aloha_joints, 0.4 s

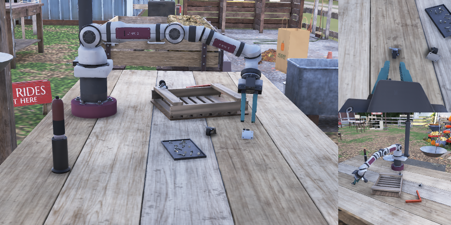R joints 6 81 29 -66 92 78, 545 -204 48, -11 -59 -80, -98 18 0, 23. Camera 271 -1607 475, 1 96 -28, 100 0 2
[0.102, 1.411, 0.508, -1.151, 1.599, 1.362, 0.29]

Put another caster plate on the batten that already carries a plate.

[0.104, 1.417, 0.509, -1.150, 1.585, 1.370, 0.29]
